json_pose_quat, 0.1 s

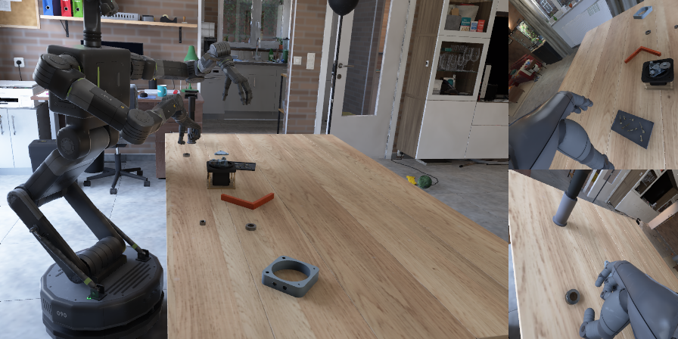R 287 262 61, 0 0 -100, 30 95 0, 25, tips 17 19 106, 17 75 108, 7 43 74, -10 40 66, -21 39 60. L 488 285 275, 0 -1 -100, -94 34 0, 96, tips 15 12 123, 21 -106 124, 4 -106 125, -13 -107 122, -28 -104 102. Base. Camera 1132 -1343 536, -30 90 -31, 94 33 5
{"right": {"position": [0.287, 0.262, 0.061], "rotation": [0.002, 0.151, 0.988, 0.001], "gripper": 0.025, "thumb": [0.017, 0.019, 0.106], "index": [0.017, 0.075, 0.108], "middle": [0.007, 0.043, 0.074], "ring": [-0.010, 0.040, 0.066], "little": [-0.021, 0.039, 0.060]}, "left": {"position": [0.488, 0.285, 0.275], "rotation": [0.003, 0.573, -0.819, 0.003], "gripper": 0.096, "thumb": [0.015, 0.012, 0.123], "index": [0.021, -0.106, 0.124], "middle": [0.004, -0.106, 0.125], "ring": [-0.013, -0.107, 0.122], "little": [-0.028, -0.104, 0.102]}, "base": [0.000, 0.000, 0.000]}

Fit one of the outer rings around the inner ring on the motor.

{"right": {"position": [0.277, 0.269, 0.039], "rotation": [0.002, 0.134, 0.991, 0.001], "thumb": [0.016, 0.019, 0.107]}, "left": {"position": [0.489, 0.285, 0.275]}}
